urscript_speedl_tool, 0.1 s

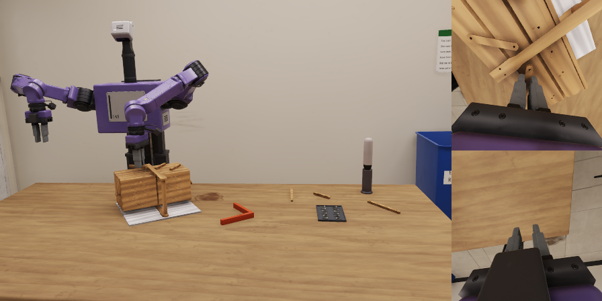R -798 303 1737, 0 100 0, -99 0 14, 24. L -360 395 1605, 0 100 1, -36 1 -93, 11. Base. Camera 1324, -1 21 98, 100 4 0

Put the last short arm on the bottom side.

speedl(in_tool([0.000, 0.000, 0.000, 0.00, 0.00, 0.00]), a=5) # right
rq_move(190) # right
speedl(in_tool([-0.009, 0.004, 0.020, 0.00, 0.00, 0.00]), a=5) # left
rq_move(255) # left
set_base([0.000, 0.000, 0.00])
